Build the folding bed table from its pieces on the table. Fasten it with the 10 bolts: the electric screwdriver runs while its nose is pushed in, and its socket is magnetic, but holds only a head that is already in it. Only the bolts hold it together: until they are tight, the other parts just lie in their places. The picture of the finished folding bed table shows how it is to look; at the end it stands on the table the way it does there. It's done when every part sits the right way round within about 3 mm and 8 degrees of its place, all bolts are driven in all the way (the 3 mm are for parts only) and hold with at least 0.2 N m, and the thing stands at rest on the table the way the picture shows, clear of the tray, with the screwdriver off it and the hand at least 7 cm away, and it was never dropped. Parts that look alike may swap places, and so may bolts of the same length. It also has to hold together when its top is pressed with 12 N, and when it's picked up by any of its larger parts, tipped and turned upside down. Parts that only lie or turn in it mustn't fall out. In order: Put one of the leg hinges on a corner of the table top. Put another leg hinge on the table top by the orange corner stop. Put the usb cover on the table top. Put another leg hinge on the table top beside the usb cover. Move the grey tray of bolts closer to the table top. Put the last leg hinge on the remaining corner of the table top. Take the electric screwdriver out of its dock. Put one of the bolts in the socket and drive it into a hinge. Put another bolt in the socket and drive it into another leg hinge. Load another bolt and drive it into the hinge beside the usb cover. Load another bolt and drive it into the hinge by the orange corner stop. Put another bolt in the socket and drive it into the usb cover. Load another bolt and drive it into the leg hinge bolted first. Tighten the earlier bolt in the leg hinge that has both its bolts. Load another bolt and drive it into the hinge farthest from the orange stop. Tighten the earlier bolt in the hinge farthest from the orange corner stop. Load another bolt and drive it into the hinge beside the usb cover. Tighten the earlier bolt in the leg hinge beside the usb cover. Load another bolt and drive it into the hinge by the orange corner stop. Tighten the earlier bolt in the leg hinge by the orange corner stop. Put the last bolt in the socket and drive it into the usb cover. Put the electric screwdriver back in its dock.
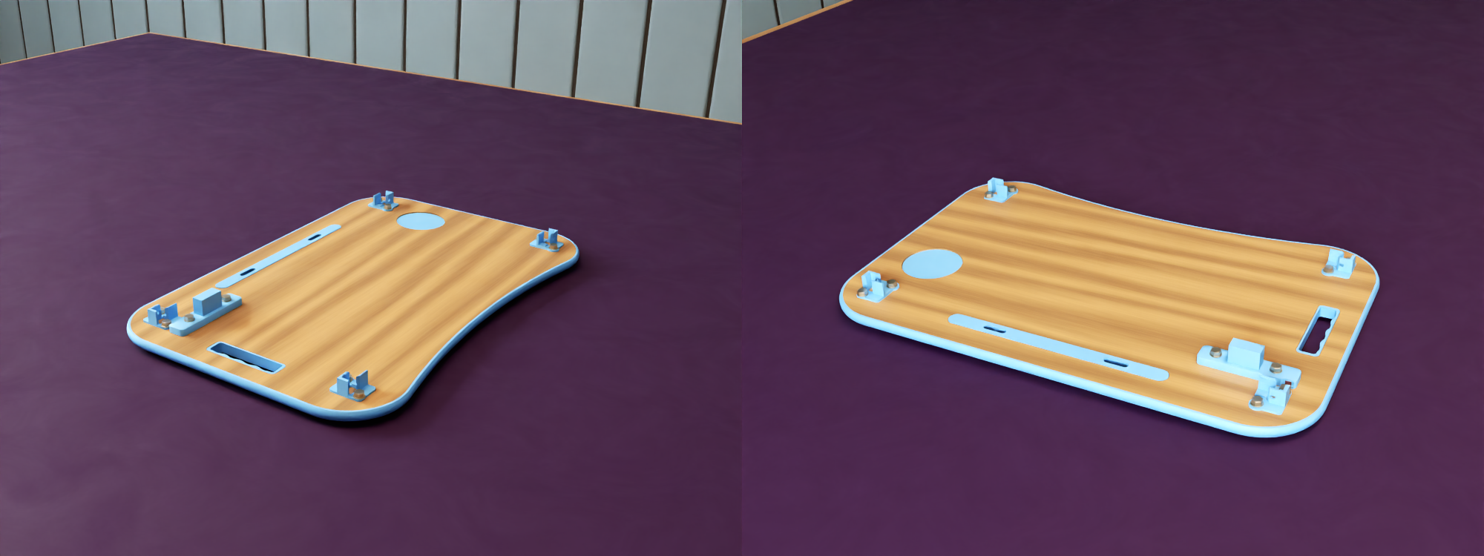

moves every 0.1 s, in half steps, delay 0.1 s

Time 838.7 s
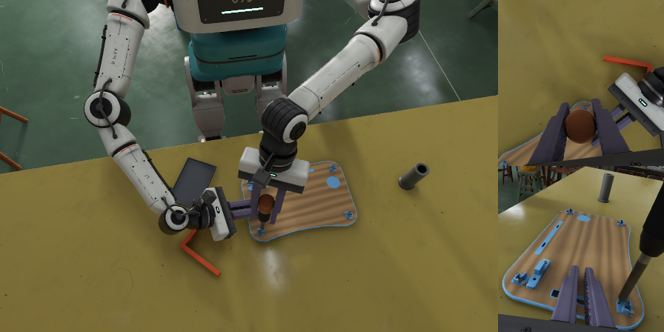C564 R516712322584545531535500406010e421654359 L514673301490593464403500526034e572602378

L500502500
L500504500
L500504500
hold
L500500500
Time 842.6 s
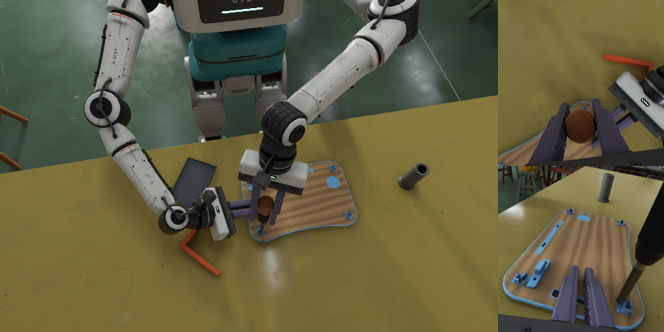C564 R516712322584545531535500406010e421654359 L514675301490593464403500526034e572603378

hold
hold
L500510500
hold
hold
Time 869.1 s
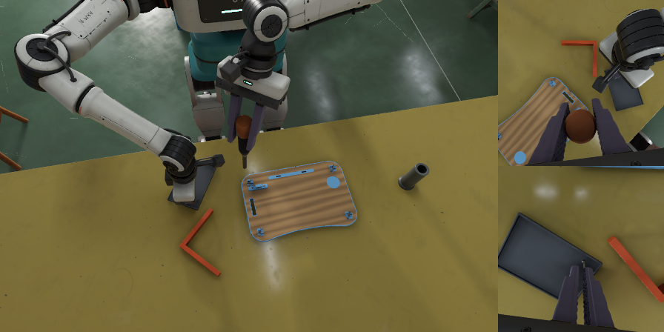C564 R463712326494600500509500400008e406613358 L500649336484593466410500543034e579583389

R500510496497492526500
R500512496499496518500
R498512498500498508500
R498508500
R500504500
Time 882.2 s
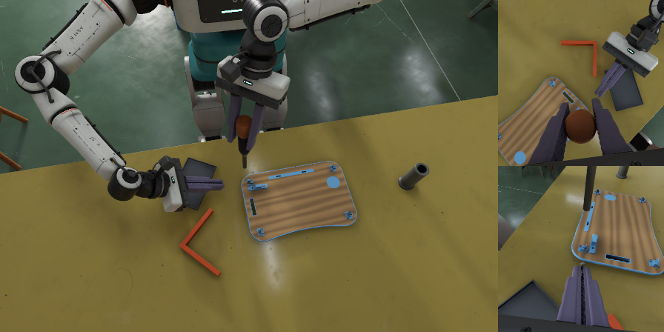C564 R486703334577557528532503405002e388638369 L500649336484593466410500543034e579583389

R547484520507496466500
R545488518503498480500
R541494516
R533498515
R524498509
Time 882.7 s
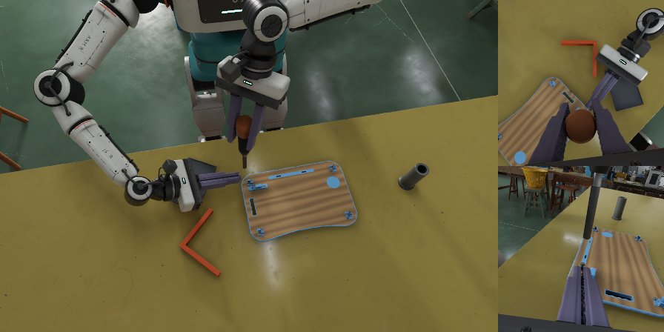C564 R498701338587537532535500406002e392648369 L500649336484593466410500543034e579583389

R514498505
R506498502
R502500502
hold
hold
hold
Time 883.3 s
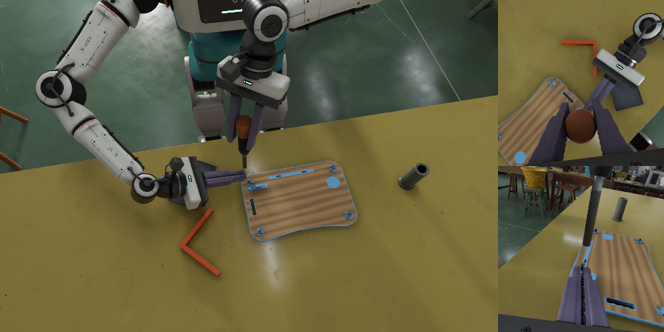C564 R500700340587537532535500406002e393648369 L500649336484593466410500543034e579583389

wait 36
L500504502500508500500
L498514502500518500500
L496522502500524500500
L496522502500526500500
L496518502500522500500
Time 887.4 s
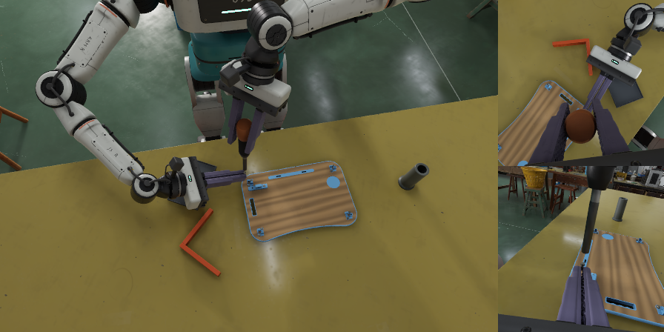C564 R501700340587537532535500406002e393648369 L500653336480593468416500555034e580586388

L498514502500516500500
L500512502500510500500
L500508500
R500498500 L500504500
L500502500
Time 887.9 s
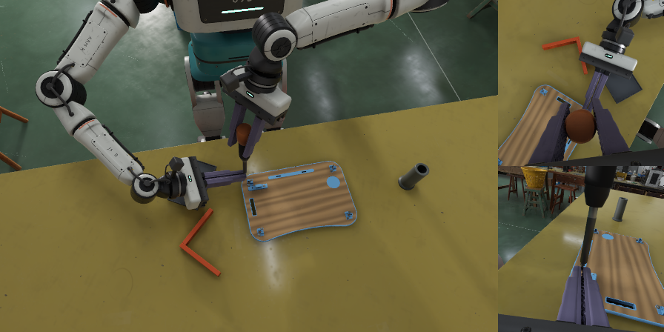C564 R500700340587537532535500406002e393648369 L499657336476593471423500564034e583590387

L500502502500498500500
L500502500500496500500
L502502500500486500500
L504500498500472500500
L504500498500464500500
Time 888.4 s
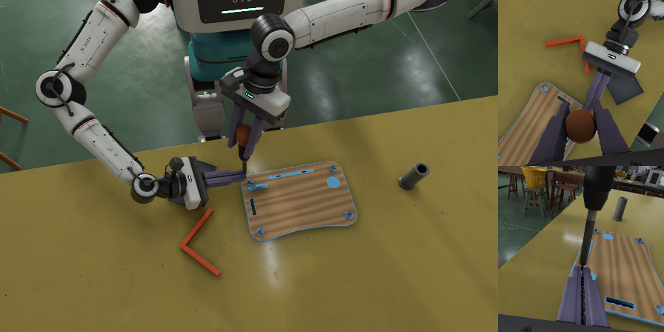C564 R500700340587538532534500406002e393648369 L499657336478593469418500557034e582589387

L506500498500462500500
L506500498500462500500e474476505
R500498500 L506500498500462500500
L504500498500462500500
L504500500500464500500
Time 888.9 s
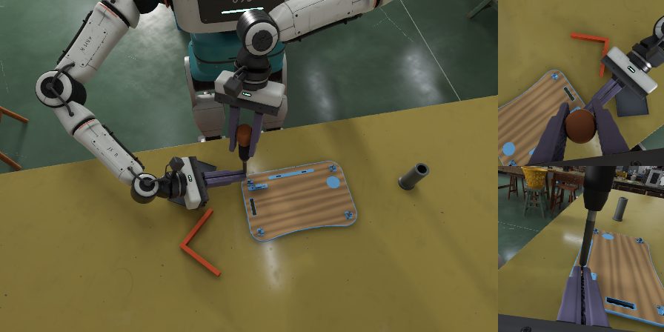C564 R501700340587537532535500406002e393648369 L501658335491593464403500524034e576584388

L502500500500486500500
L498498502500516500500
L496498502500532500500
L496500502500536500500
L494500502500534500500
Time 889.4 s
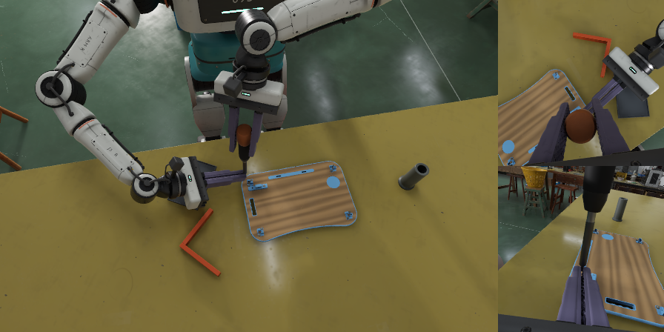C564 R500700340587538532535500406002e393648369 L501658335490593464404500528034e575584387

L496500502500530500500
L498500502500520500500
L498498500500508500500
hold
hold
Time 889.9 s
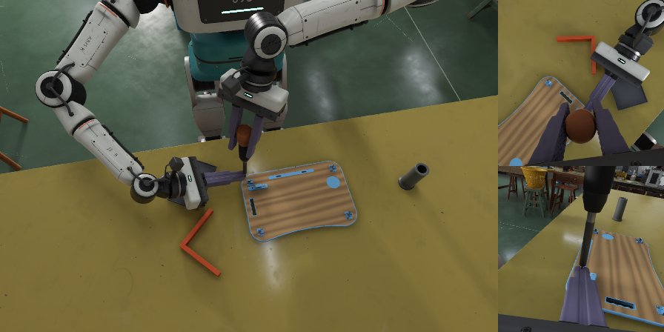C564 R500700340587538532535500406000e393648369 L500658336483593467411500546034e580587387

hold
hold
L500500502
hold
hold
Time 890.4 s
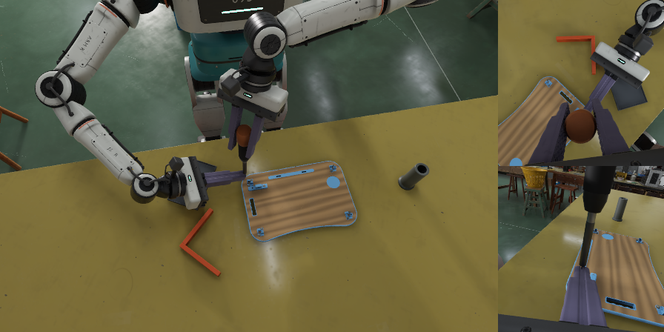C564 R500700340587537532535500406000e393648369 L500658336483593466411500546034e579587387

L500498500
hold
hold
hold
hold
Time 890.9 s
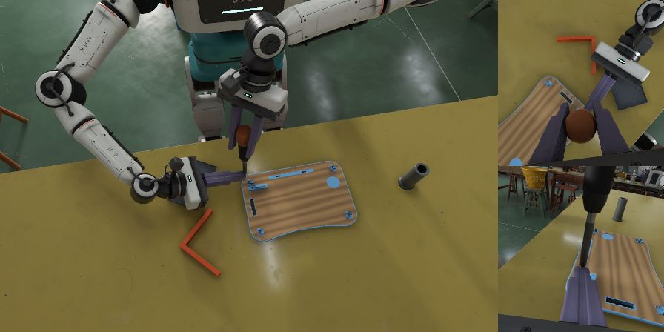C564 R500700340587537532535500406000e393648369 L500658336483593466411501546034e579587387

hold
hold
hold
hold
hold
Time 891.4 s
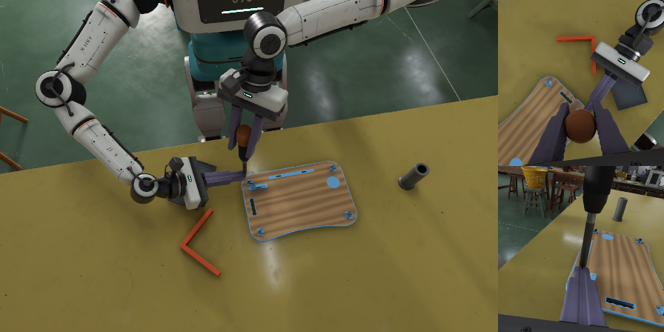C564 R500700340587537532535500406000e393648369 L500658336483593466411500546034e579587387

hold
hold
hold
hold
hold
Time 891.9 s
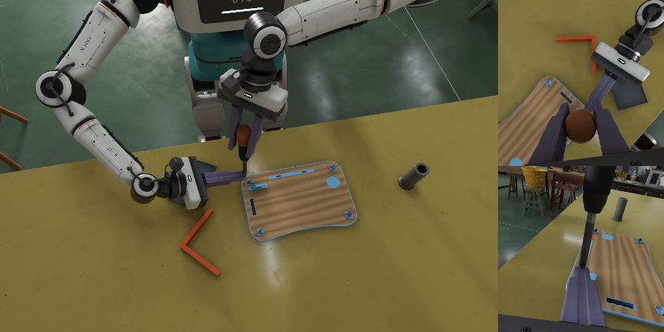C564 R500700340587537532535500406000e393648369 L500658336483593466411500546034e580587387

hold
hold
hold
hold
hold
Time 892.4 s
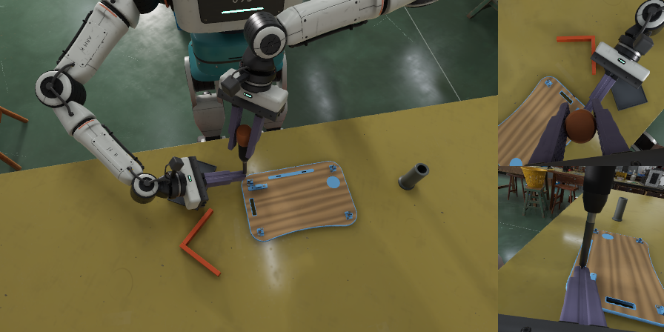C564 R500700340587538532534500406000e393648369 L500658336483593466411500546034e579587387

hold
hold
hold
hold
hold
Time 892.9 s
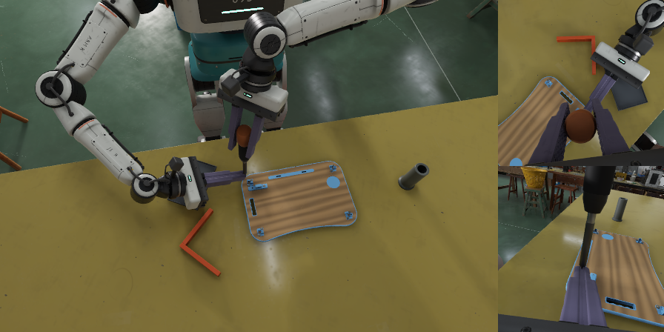C564 R500700340587537532534500406000e393648369 L500658336483593466411500546034e579587387

hold
hold
hold
hold
hold
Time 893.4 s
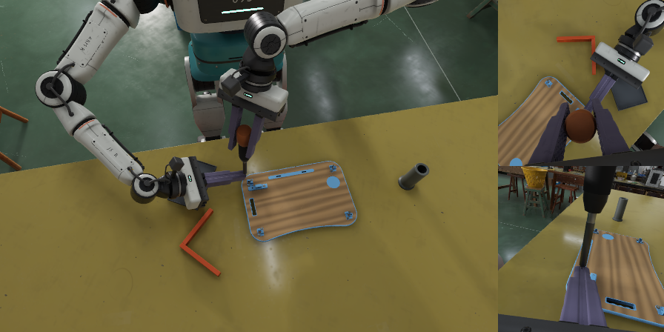C564 R500700340587538532535500406000e393648369 L500658336483593466411500546034e580587387

L500500502502502500500
hold
hold
L500498500
hold
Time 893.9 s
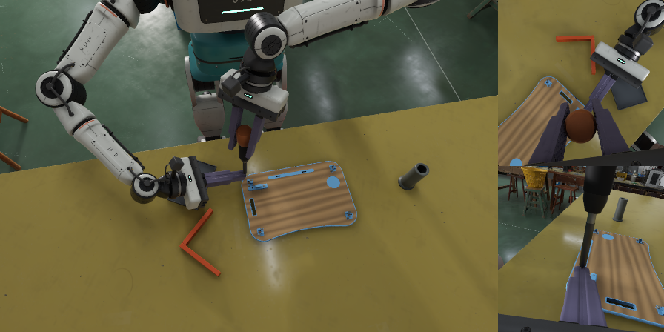C564 R500700340587537532535500406000e393648369 L500658336483593467411500547034e580588387

hold
hold
hold
hold
hold
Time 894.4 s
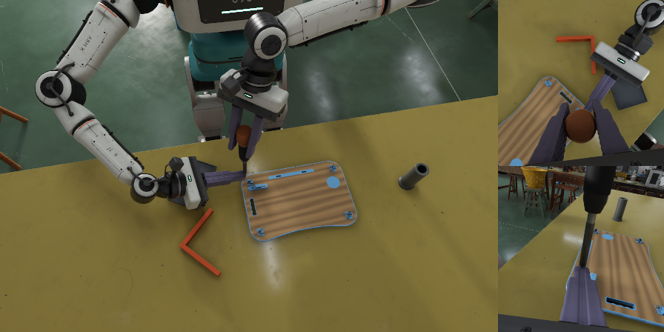C564 R500700340587537532535500406000e393648369 L500658335483593467412500547034e580588387

hold
hold
hold
hold
hold
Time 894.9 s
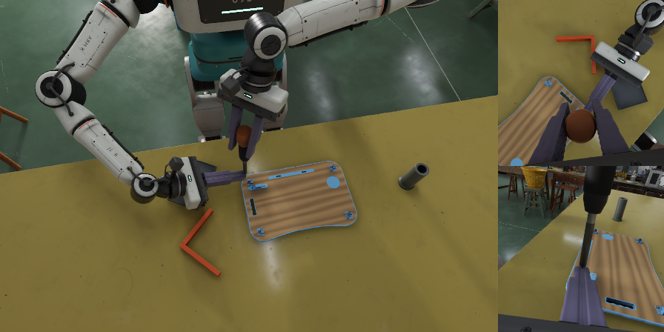C564 R500700340587537532535500406000e393648369 L500658336483593467412500547034e580588387

hold
L500500502
L498498502
hold
hold
hold
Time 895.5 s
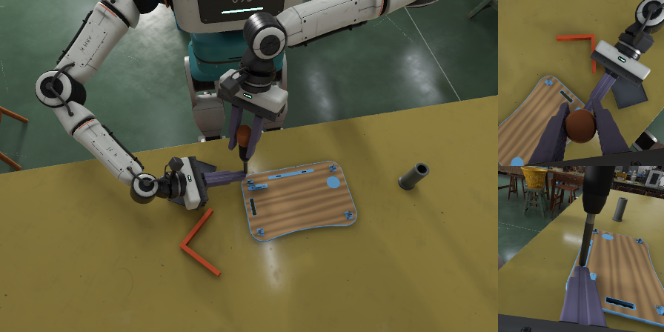C564 R500700339587537532535500406000e393648369 L500658336484593467412501547034e579587387

hold
hold
hold
hold
hold
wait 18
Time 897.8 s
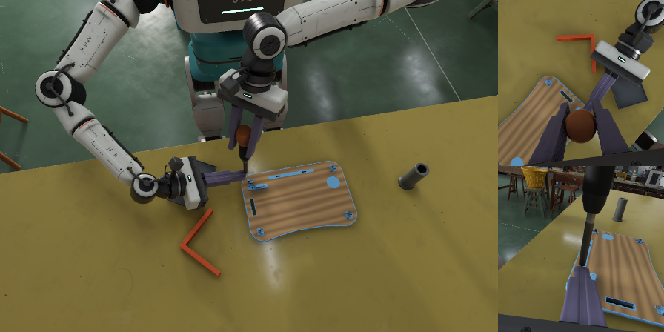C564 R500700340587537532535500406000e393648369 L500658336484593467412501547034e579587387

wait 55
R502502500500500500514
R502502500500500500509
hold
L500498500498498502500
hold
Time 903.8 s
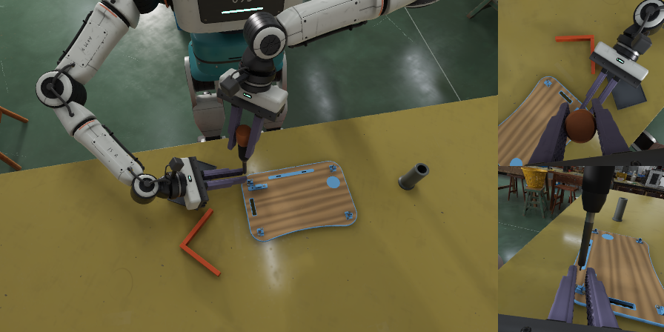C564 R501700340587537532535500406013e393648369 L500658336483593467411500547034e579588387

hold
hold
L500494500
R500502498 L502488500
R506506490500500502500 L502482498e500490506
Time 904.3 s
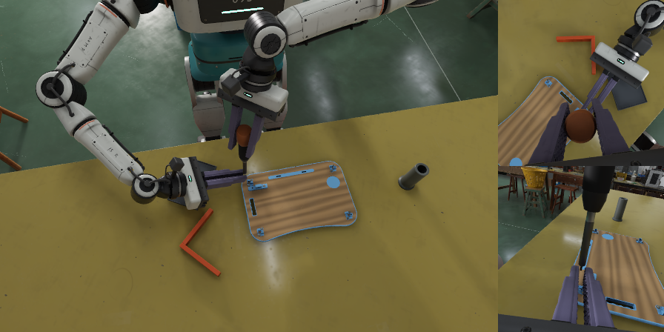C564 R501700339587537532535500406008e393648369 L500657336483593466411500546034e580587387

R517510479498500506500 L508486494
R527510463496500510500 L517498487500498500500
R538512449495500514500e556484462 L525512483500496500500
R544514440493500518500 L525530483500496500500
R545514436493502520500 L519540487500496500500
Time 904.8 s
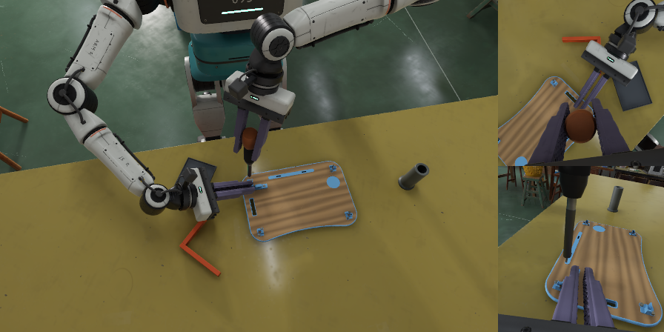C564 R507703330583545531535501406008e402647363 L504658333484593466410500544034e581587388

R542516440493502518500 L510540492e504510492
R536518447493500514500 L504532498
R528520461496500510500 L502522502
R517524477496502508500 L500512502
R506524490
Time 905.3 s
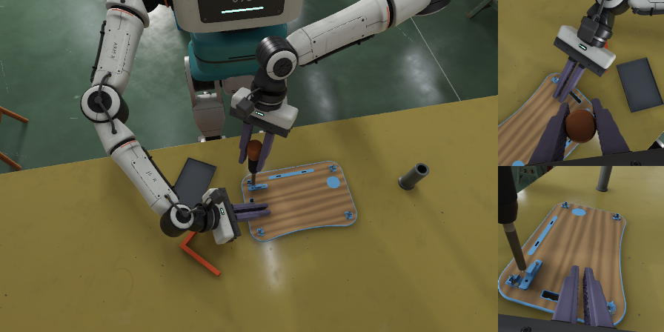C564 R517708317577557529535501406008e423645355 L506667331484593466410500543034e583591386

R500520498
R500514498
R500510498
R500506500
R500508502
